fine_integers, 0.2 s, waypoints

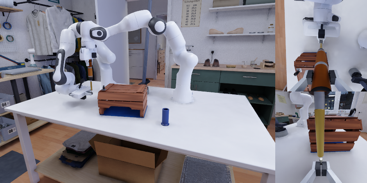R 420 -270 94, -18 98 -11, 98 18 0, 2. L 415 -260 318, 1 -3 -100, -97 -23 -1, 31. Camera 1372 523 468, -88 -38 -29, -39 92 -1
41998,-27048,9358,-11492,-13791,-10254,197,41543,-26030,31809,24538,-19425,435,3091

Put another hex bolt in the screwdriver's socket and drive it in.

41996,-27026,9363,-11493,-13791,-10255,334,41549,-25986,31890,24573,-19430,431,0
